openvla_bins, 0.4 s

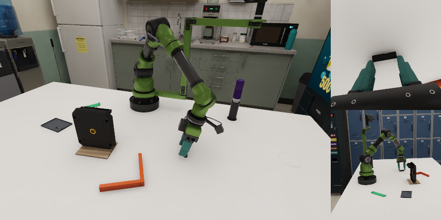R 68 144 681, -27 84 47, -10 46 -88, 48. Camera 468, 3 -88 -47

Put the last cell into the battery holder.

128 126 127 128 128 128 118
